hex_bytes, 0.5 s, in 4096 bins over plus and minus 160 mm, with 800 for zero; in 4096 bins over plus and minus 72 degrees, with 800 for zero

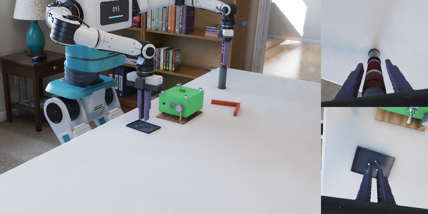R -45 565 1471, 0 100 -1, 88 0 -47, 12. L 342 472 2049, 0 100 0, -1 0 -100, 56. Camera 615, 1 34 94, 100 -3 0

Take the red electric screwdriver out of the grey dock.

7AB8C67A47ED803296E8680180080080080080090C
